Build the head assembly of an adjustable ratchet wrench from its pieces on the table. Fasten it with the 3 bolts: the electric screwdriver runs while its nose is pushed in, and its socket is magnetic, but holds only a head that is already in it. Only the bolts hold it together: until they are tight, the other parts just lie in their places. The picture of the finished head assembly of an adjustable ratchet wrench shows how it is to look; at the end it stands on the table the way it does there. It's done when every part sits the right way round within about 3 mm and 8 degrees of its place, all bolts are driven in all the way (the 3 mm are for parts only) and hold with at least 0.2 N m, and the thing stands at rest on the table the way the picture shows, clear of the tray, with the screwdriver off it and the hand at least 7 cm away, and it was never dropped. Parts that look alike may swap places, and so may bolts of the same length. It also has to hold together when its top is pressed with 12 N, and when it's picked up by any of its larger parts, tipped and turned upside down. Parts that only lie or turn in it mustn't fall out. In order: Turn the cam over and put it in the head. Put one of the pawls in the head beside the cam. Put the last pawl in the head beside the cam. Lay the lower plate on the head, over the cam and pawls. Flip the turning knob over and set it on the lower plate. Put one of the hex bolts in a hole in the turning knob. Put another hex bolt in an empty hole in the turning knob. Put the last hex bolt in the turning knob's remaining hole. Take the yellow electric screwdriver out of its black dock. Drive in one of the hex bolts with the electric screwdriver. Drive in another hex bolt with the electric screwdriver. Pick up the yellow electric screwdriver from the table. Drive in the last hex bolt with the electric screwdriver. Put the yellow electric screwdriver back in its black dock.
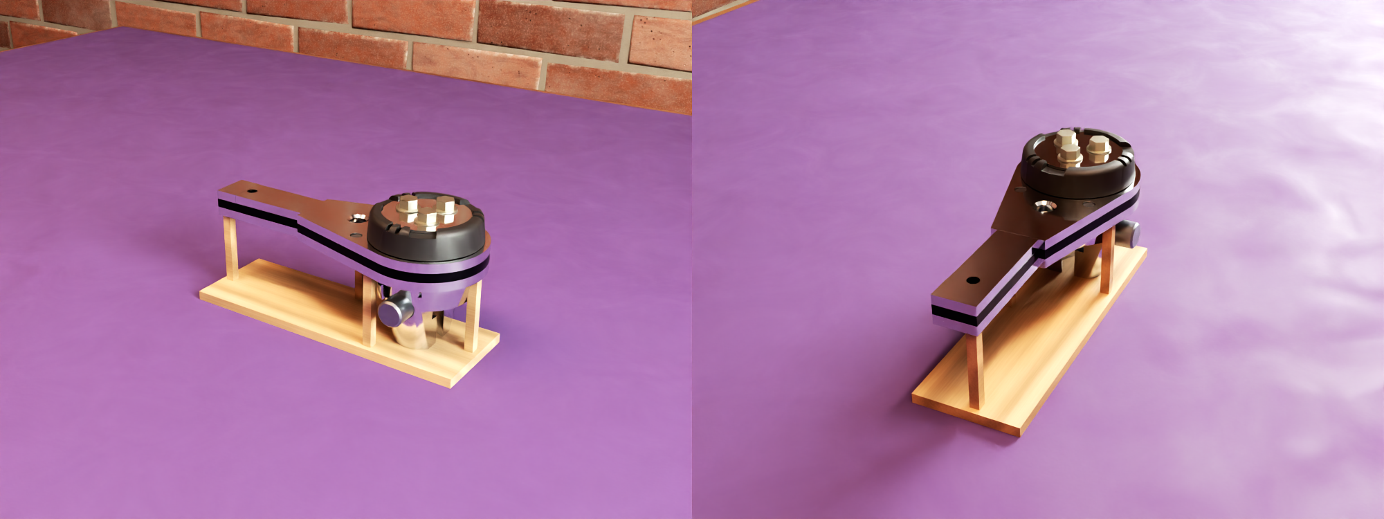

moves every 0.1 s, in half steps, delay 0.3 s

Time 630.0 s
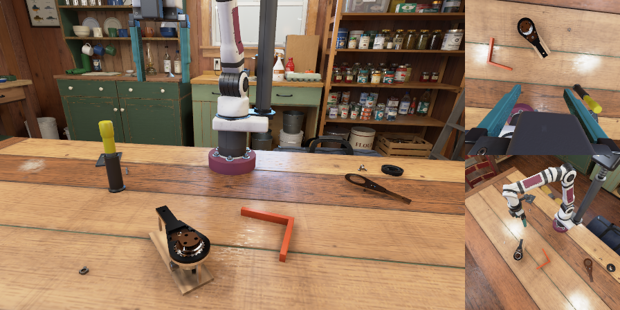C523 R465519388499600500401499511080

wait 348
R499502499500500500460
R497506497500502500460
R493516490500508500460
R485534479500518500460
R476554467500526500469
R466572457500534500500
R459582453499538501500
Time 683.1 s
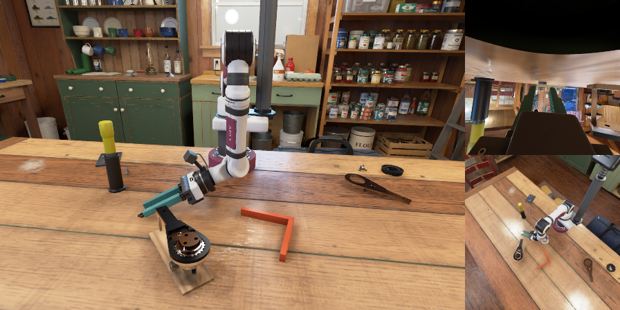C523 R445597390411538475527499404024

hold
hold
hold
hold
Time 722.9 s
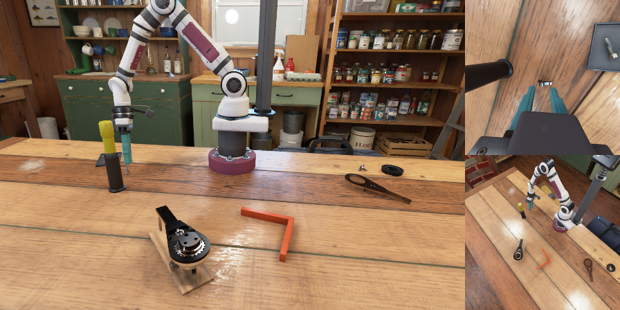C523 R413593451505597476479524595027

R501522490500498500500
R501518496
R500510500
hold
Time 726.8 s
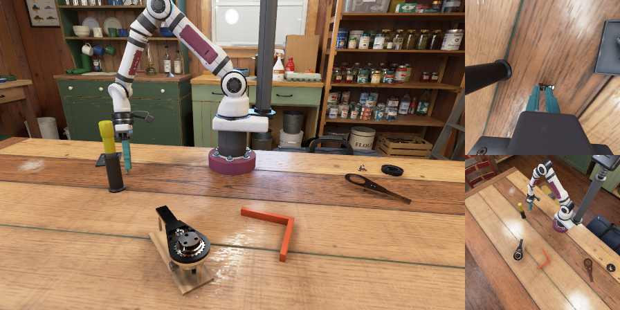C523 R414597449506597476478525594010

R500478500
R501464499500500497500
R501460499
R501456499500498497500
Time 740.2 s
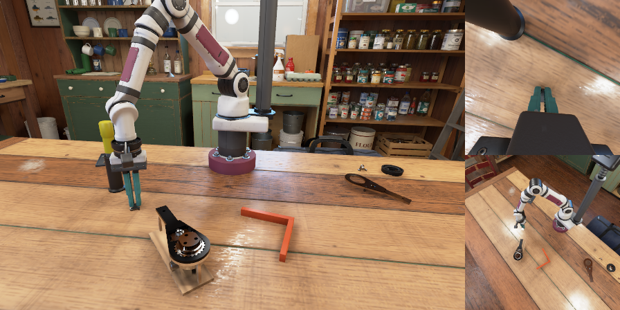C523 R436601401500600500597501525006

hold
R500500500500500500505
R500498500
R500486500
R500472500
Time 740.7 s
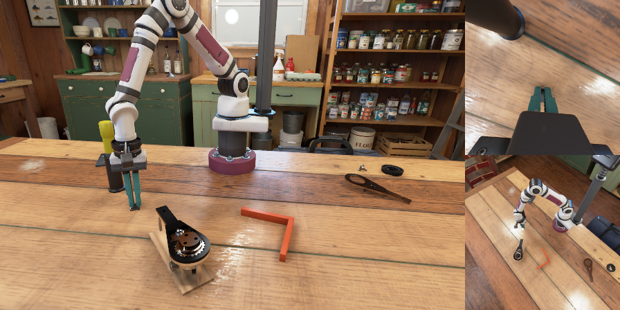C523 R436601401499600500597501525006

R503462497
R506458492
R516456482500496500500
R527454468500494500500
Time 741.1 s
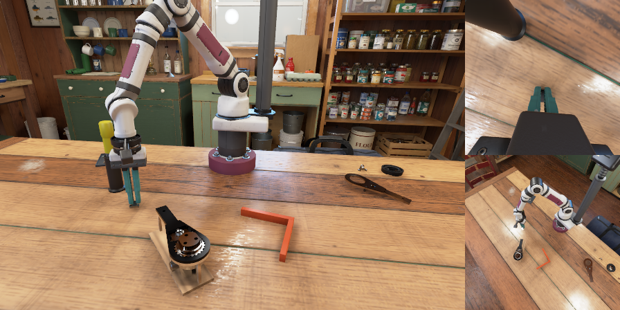C523 R436598401499600499597501525006

R538446454501492499500
R544438442500490497500
R546442438500488497500
R548448435499490499500
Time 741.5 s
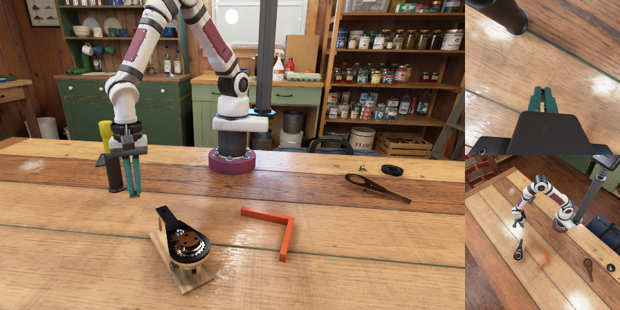C523 R439588397498600500596502528006

R550460437499490499500
R551470435499488499500
R551482435499488499500
R551494435499490499500
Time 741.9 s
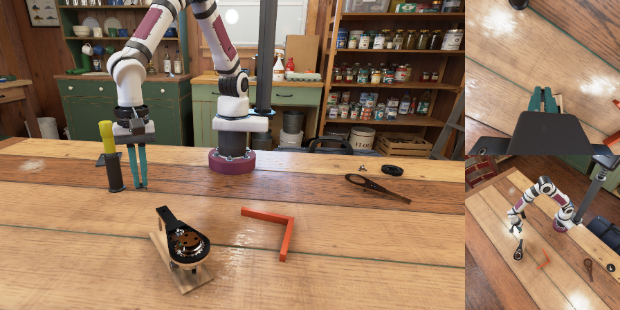C523 R448576385499600500594501535006

R550506434499490499500
R548514435499488499500
R544520439499490499500
R541522445497492497500
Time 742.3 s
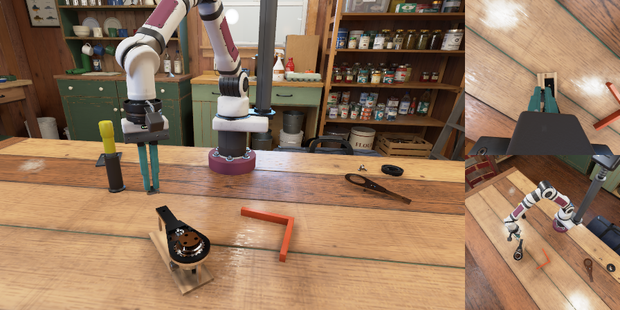C523 R459572371499600500591501542006

R530518459497494497500
R520514472499494499500
R510520484
R503526494
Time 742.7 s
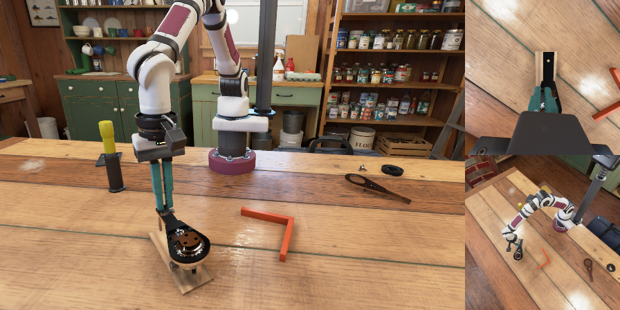C523 R469575358499600501587500549006

R500518500
hold
R500502500
hold
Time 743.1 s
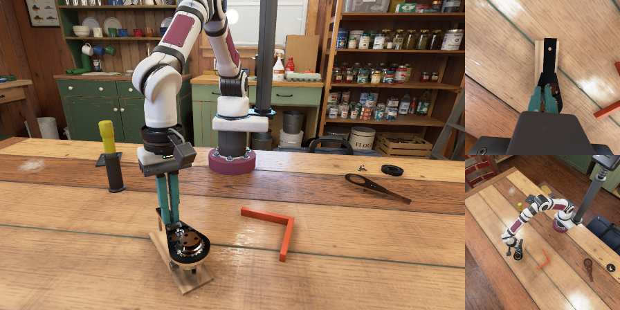C523 R471579355500600500586500551006

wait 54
R500506500
R500514500499500501500
R500518500
R500518500
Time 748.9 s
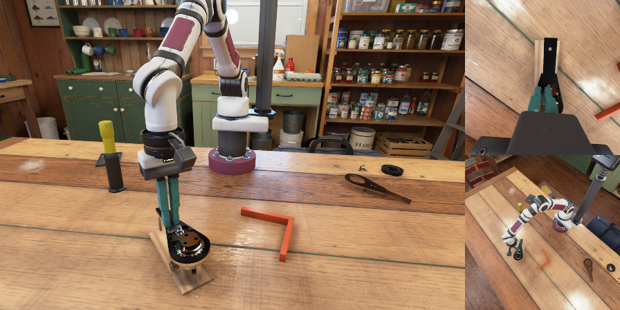C523 R471580355500600500586500551006

R500512500
R500508500
R500506500
R500504500500498500500
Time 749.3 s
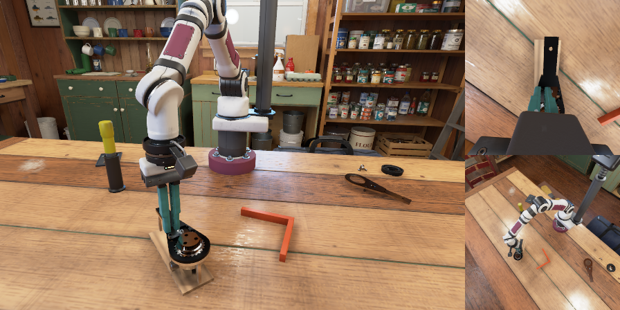C523 R471584355499600500586501551006

hold
hold
hold
hold
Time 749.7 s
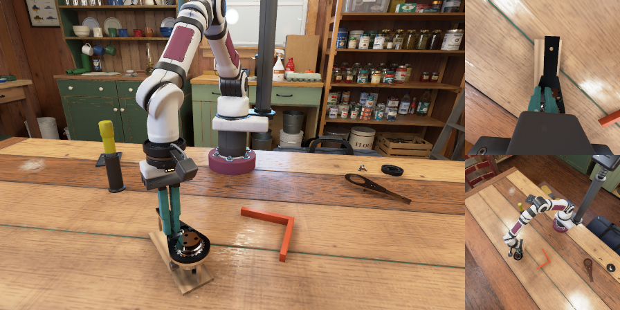C523 R471585355499600499586501552006

hold
hold
hold
hold
hold
hold
hold
hold
hold
hold
hold
hold
hold
hold
hold
hold
hold
hold
hold
hold
hold
hold
R503502500
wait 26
R500500500500502500500
hold
R500500500500504500500
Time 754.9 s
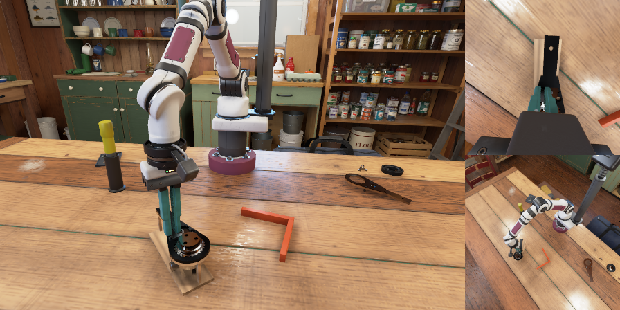C523 R472585355499600499586501552006

R500500500500506500500
R501500499500508500500
R501500499500508500500
R500500500
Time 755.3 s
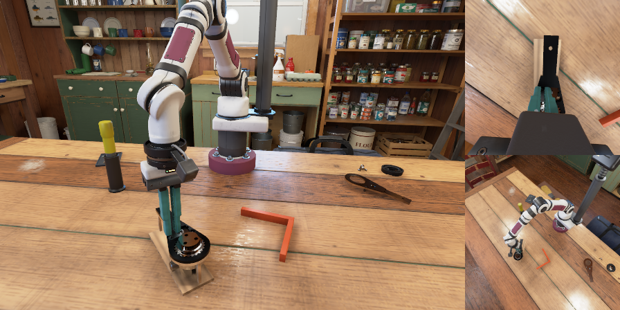C523 R472585355499600499587501550006

R500500500499502499500
hold
hold
hold
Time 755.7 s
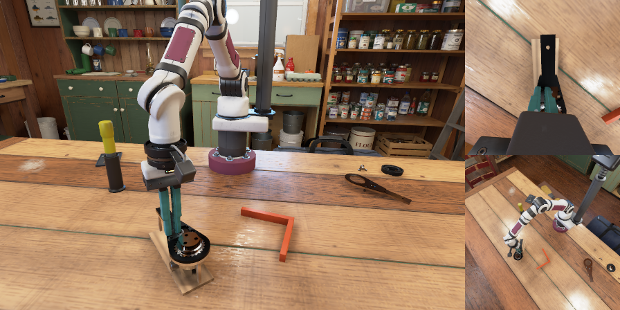C523 R472585355499600500589501546006

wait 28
R500500500500500500514
R500500500500500500504
hold
hold
hold
hold
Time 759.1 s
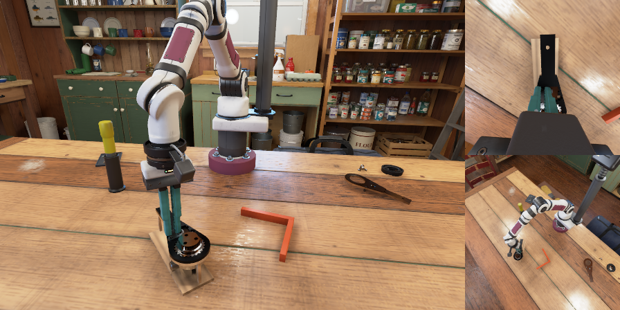C523 R472585355500600499589501545006

hold
R500490500
R500478500
R500472500
R500472500
R500482500
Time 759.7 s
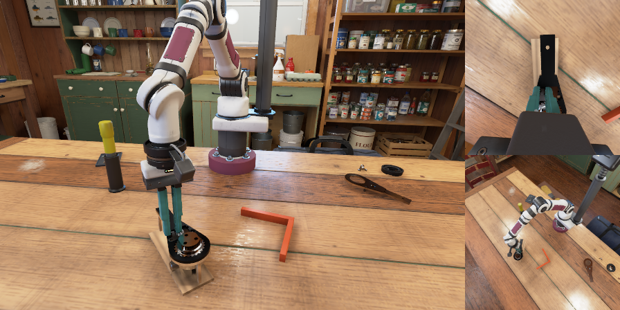C523 R472584355500600499589501545010

hold
hold
hold
hold
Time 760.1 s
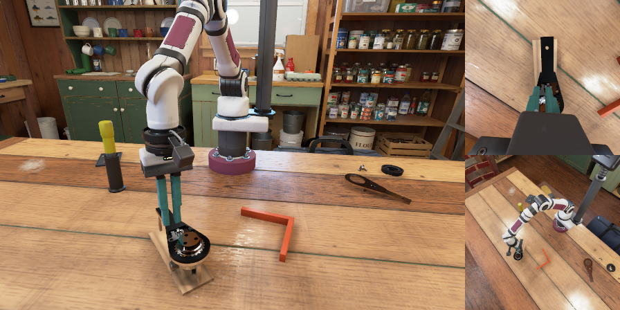C523 R472579355500600499589501545010

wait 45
R501500499500500500518
R504498501500496500500
R508498503501490501500
R523496506503478503500
R540494509503462503500
R556492514503444503500
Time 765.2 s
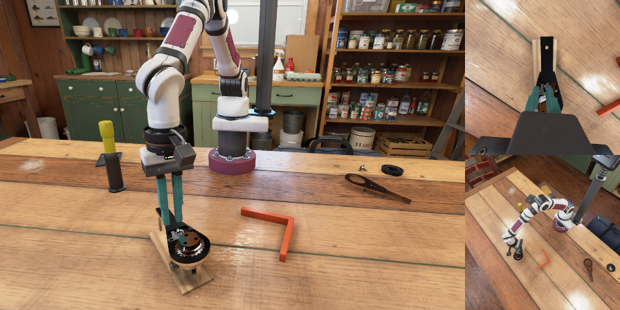C523 R472579355500600499589501546012

R568490520504434504500
R575488522506428506500
R576490523507426504500
R575492524507426504500
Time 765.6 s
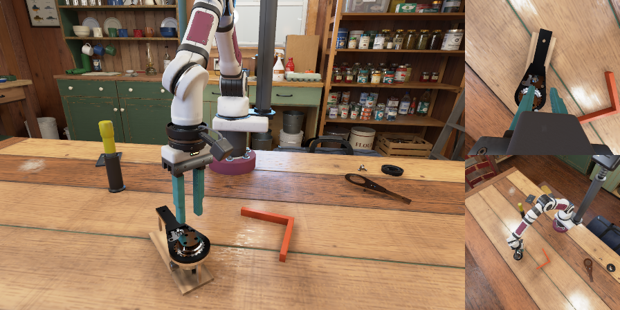C523 R482578357497600501569502573028

R573490526507428504500
R575490527508428503500
R575492530510428504500
R575492533510428504500
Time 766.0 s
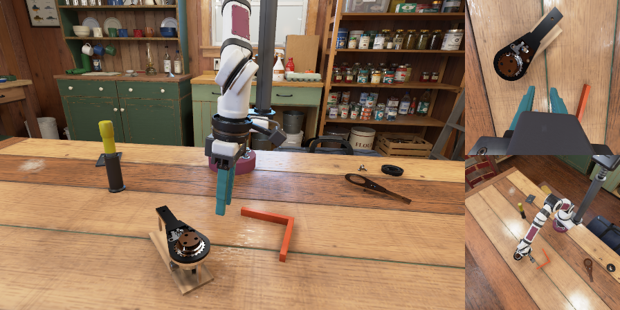C523 R498575362491600501521501598028

R575492533510428504500
R575494536510428504500
R575494539510428504500
R573496540511426506500
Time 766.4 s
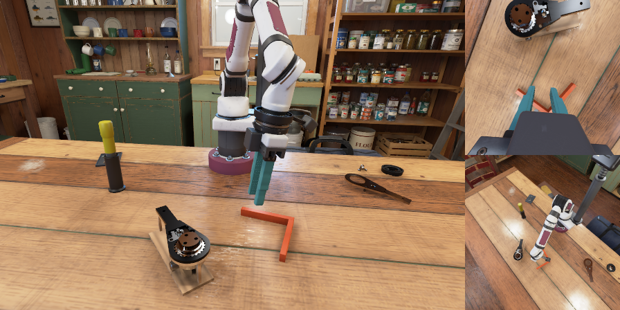C523 R512574367486599501475495597028

R572498541511428506500
R572498541511428506500
R571498543511428506500
R570500546513428507500
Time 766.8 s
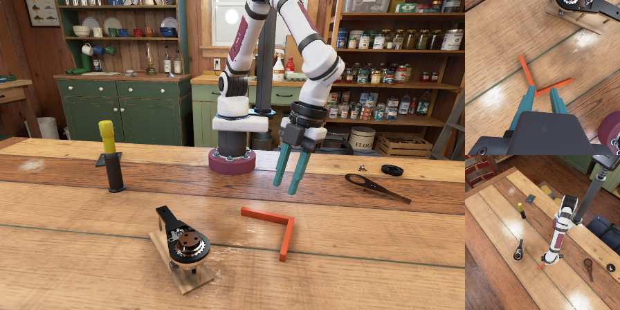C523 R530572376480598499425486565028

R569502547513428507500
R568504548514430509500
R566504550513430510500
R566504550513430510500
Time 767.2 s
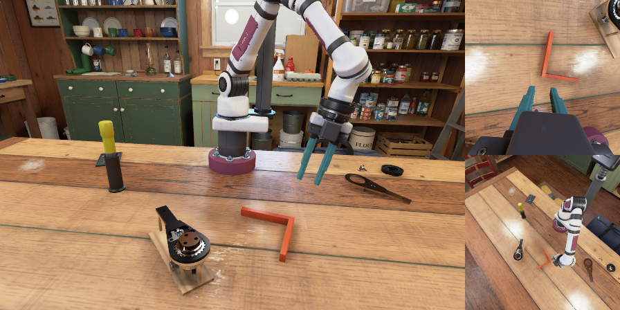C523 R545572385476597495404477517028

R568506551513428510500
R565508554514428511500
R563508555514430511500
R562510557514430511500
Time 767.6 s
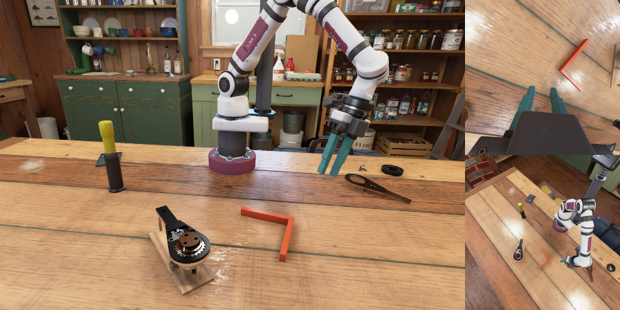C523 R559573396472595489411470465028

R561512558514430511500
R561512558514430514500
R559512560513432516500
R556514560513430516500
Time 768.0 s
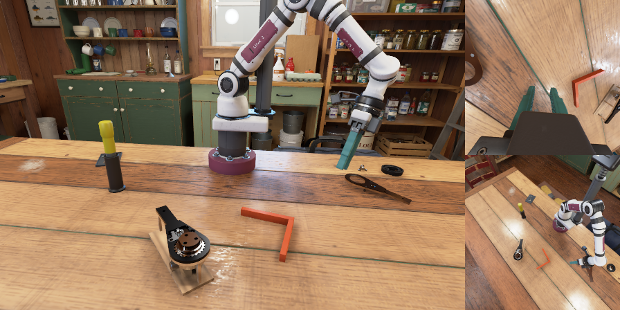C523 R571574406470594483440468427028

R555516561513430516500
R553516562514432517500
R552516564513432518500
R551518565511432520500
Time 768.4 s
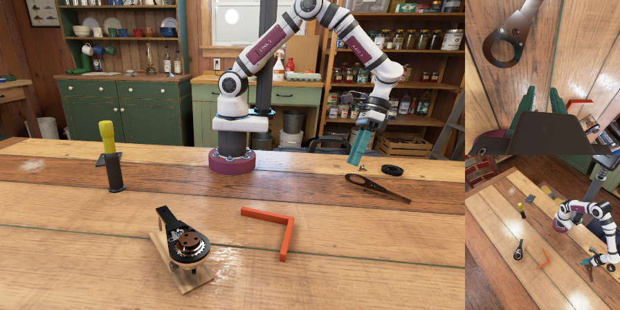C523 R583577418469592476487471405028

R549520564511432520500
R546520564511432520500
R545520565510432521500
R544520567510432524500
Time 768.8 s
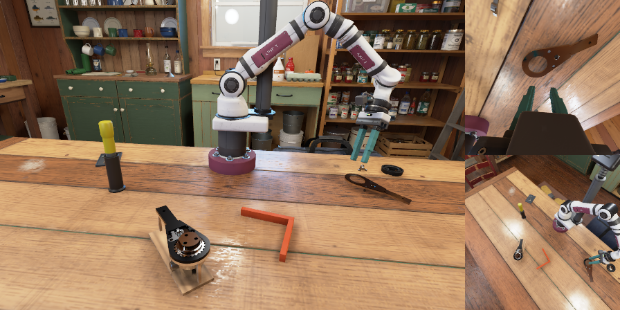C523 R596581434470589467545482412028

R544522567510432524500
R542522568510434524500
R541522567507434524500
R536522562506438523500
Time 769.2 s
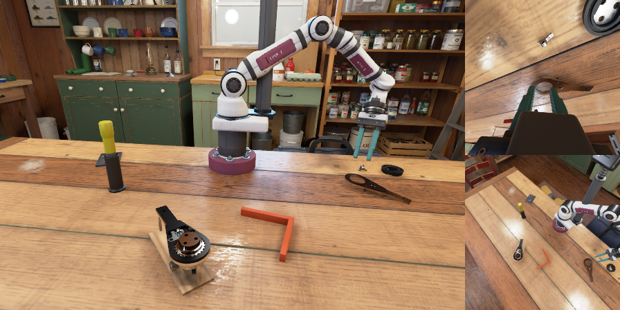C523 R604584446473587459579496439028

R529520555507446521500
R522516540504460516500
R514514523501474510500
R503518506501488504500
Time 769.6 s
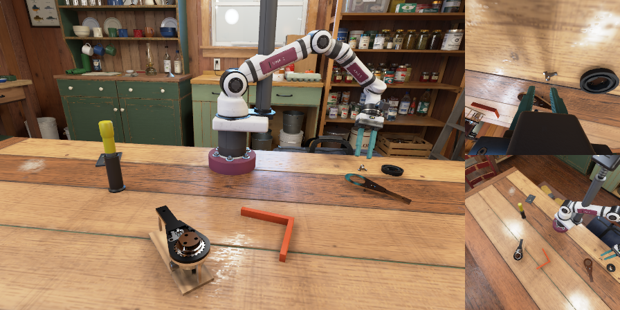C523 R613589461479584451598517488028

R499520493
R497514492
hold
R500502500
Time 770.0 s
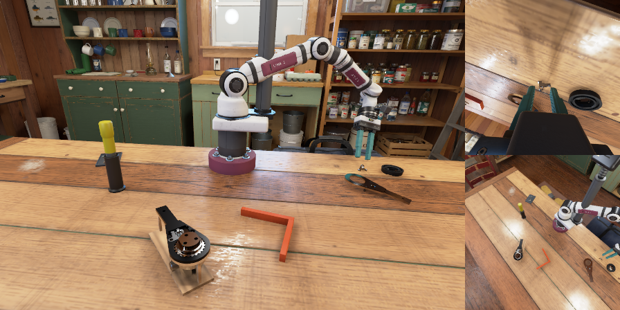C523 R615593465481584448597524504028

hold
hold
hold
hold
hold
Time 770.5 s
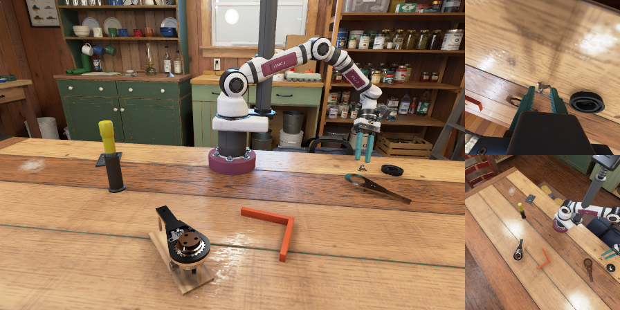C523 R615594464481584449597524503028

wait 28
R500500500500498500491
R500502497
R497504494501500501500
R494510491
R493514490
R494514489
R496512490
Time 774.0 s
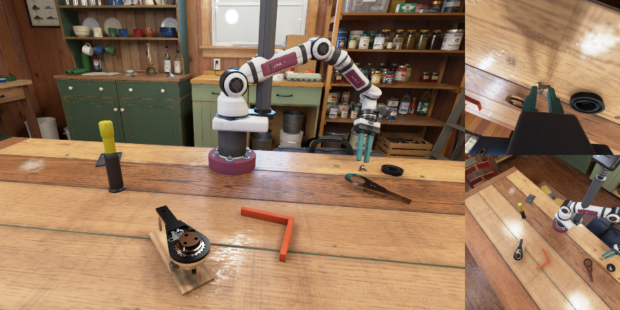C523 R615594464481584449597524504019

R496508493501500501500
R497504497
hold
hold
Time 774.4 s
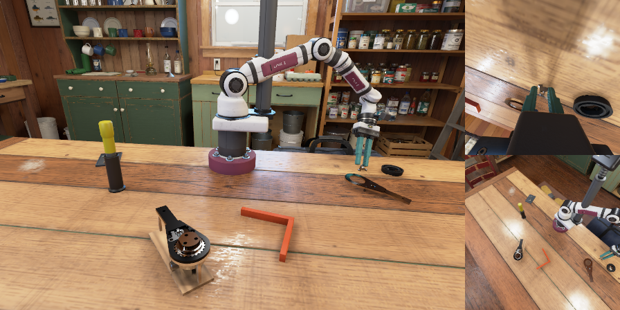C523 R614597461481584449597524504019

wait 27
R500500500499500501489
hold
hold
hold
